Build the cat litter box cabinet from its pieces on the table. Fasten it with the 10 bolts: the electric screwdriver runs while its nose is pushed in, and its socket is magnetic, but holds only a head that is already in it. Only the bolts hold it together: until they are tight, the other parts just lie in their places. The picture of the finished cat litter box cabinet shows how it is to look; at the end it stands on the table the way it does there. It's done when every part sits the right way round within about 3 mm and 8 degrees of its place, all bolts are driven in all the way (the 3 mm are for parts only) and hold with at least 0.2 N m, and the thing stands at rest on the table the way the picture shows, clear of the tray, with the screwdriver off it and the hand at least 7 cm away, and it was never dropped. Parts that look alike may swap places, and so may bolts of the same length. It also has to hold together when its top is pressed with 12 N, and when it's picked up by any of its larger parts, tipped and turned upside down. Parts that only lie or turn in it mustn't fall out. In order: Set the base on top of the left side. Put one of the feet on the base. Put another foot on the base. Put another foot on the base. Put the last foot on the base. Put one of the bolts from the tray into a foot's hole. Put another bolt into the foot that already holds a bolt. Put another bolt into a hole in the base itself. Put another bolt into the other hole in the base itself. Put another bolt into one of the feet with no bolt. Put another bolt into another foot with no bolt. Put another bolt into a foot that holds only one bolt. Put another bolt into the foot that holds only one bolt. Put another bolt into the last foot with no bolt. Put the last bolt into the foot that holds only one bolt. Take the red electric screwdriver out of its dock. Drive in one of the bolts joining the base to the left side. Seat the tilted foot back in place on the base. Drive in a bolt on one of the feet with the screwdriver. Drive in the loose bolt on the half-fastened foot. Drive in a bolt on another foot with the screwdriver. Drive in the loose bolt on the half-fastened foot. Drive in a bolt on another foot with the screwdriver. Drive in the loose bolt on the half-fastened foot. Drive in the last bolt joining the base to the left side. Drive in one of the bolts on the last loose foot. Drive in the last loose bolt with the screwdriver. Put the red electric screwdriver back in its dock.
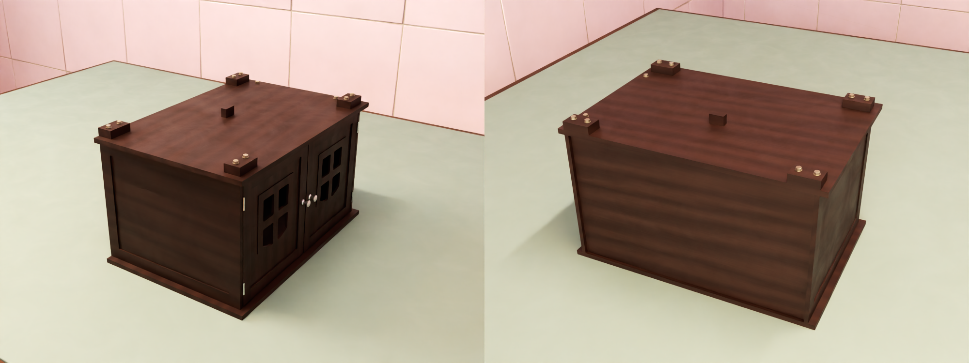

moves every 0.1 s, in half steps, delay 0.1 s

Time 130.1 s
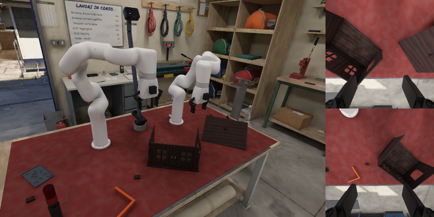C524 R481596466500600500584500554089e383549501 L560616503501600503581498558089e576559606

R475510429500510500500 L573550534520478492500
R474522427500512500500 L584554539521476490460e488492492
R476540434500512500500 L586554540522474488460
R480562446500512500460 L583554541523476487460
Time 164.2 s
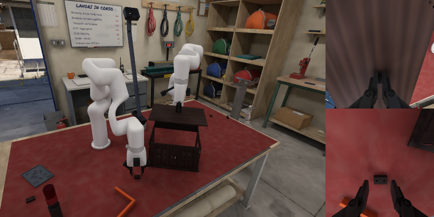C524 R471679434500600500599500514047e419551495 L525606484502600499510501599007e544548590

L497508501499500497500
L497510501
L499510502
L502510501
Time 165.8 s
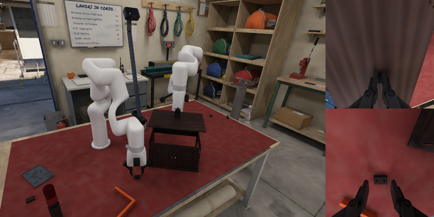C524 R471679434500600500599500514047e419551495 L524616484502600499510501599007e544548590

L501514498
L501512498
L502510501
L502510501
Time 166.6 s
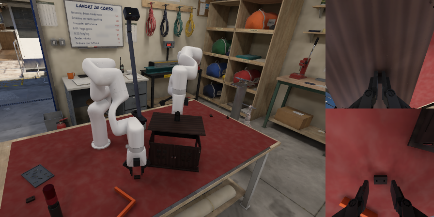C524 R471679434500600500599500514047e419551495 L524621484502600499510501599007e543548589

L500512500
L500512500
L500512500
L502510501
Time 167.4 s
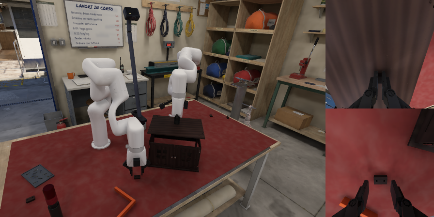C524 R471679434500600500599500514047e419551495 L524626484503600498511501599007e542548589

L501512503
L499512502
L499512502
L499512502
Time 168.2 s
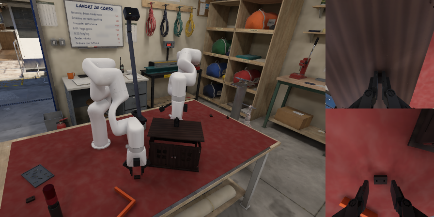C524 R471679434500600500599500514047e419551495 L524631484503600498510501599007e541548588

L501514503
L501514503
L500512500
L499512502
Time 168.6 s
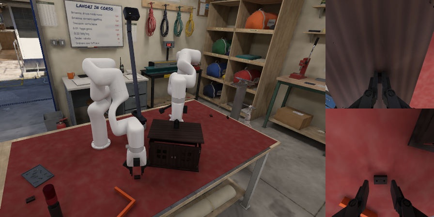C524 R471679434500600500599500514047e419551495 L524633484503600498510501599007e540548588

L499512502
L501512503
L499512502
L499512502
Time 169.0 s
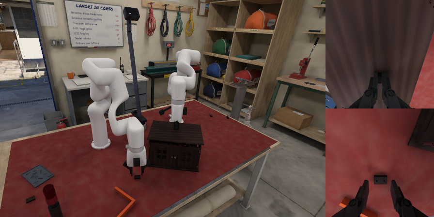C524 R471679434500600500599500514047e419551495 L524636484503600498510501599007e540548587

L499512502
L500510500
L500510500
L499510502
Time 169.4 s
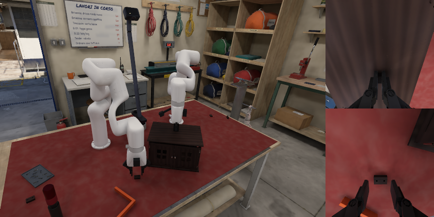C524 R471679434500600500599500514047e419551495 L524638484503600499510501599007e538548586

L499510502
L499510502
L499512502
L499512502
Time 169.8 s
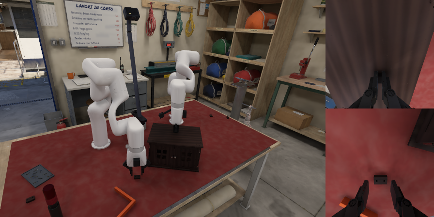C524 R471679434500600500599500514047e419551495 L524641484503600499510501599007e538548586

L499510502
hold
L500498500
hold
hold
hold
hold
hold
hold
hold
L502498501
hold
L502500501
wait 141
R500502500 L502502501500500500518
R500506500
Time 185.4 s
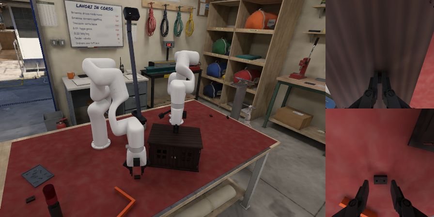C524 R471679434500600500599500514047e419551495 L524641484503600499511501599007e538548586

R503510499 L502500501
R503516499 L500496500
R503520499 L502488501500498500500
R498522499 L508476503500494500500
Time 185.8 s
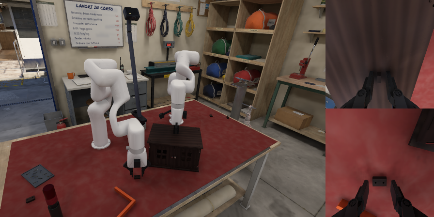C524 R471682434500600500599500514047e422552494 L524640485503600499510501599025e538548586

R501516498 L523472508500486500500
R499510497 L538476515500476500500
R501506498500500500474 L558484524500464500500
L577490532500454500500
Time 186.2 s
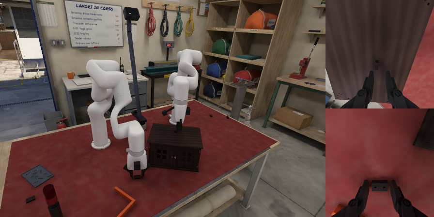C524 R471684433500600500599500514047e425553493 L532635488503600499494501600025e544548591

L591492536499444502500
L596494540499438502500
L595494541500438500500
L592494542498440499500e530510546
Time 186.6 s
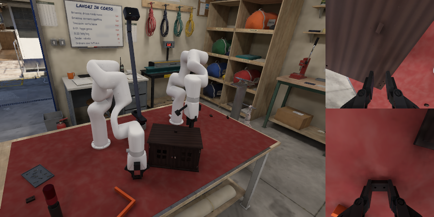C524 R471685434500600500599500514033e425553493 L551634495502600499454502589025e552549600

L593496545498440499514
L587498546500442500500
L582498550500444500500
L583494555500440500500
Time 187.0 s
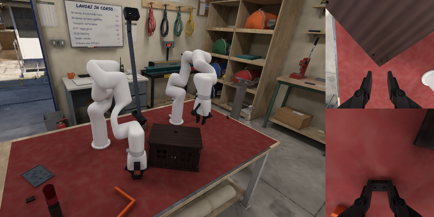C524 R471685434500600500599500514032e425553493 L570633505502600499421503561040e556551610

L577496561500440500500e505512551
L578496564500438500500
L576498567499440502500
L572496569500440500500
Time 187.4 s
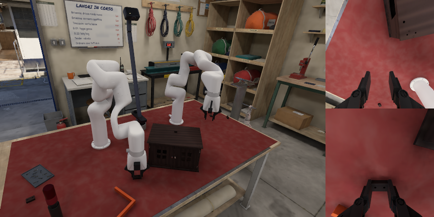C524 R471685434500600500599500514032e425553493 L585632518502600499403502523039e555553620

L573494577500438500500
L563494578500442500500e480512542
L566494582500440500500
L555494577500442500500
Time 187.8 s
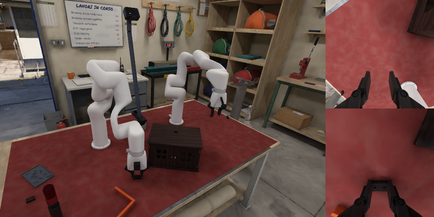C524 R471685434500600500599500514032e425553493 L599631534502600499402501479039e551556629

L554496581502442501500
L551496582500442500500e470510528
L550498588500440500500
L547498591500440500500
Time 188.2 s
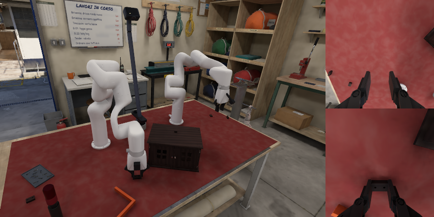C524 R471685434500600500599500514032e425553493 L610630551501600499420501440039e544558635

L544498596502438501500
L539496593502440501500e462506513
L534496594500440500500
L529494594500444500500
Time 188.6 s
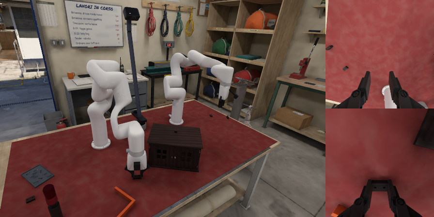C524 R471685434500600500599500514032e425553493 L618630571501600500453500412039e535559638

L524494590500446500500
L521494584502450501500
L516496566502460501500
L512498547502472501500
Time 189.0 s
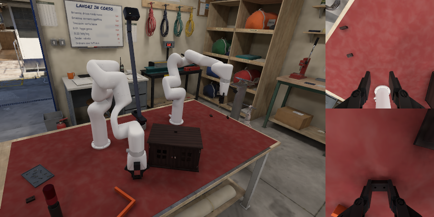C524 R471685434500600500599500514032e425553493 L623629588500600500487500401039e529560638

L506500528500484500500
hold
hold
hold
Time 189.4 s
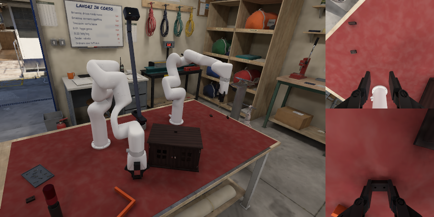C524 R471685434500600500599500514032e425553493 L624629592500600499494499400039e527560637

L500500500
Le504502505
hold
hold
hold
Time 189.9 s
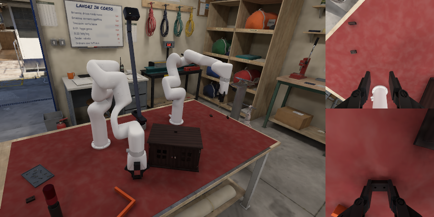C524 R471685434500600500599500514032e425553493 L624629592500600500494500400039e528560638

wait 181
R500496500 L499504504
R501490498 L501510510500498500500
R500478500 L500522519
R501466503500502500500 L498532528500498500500
R503448507500504500500 L498546539500496500500
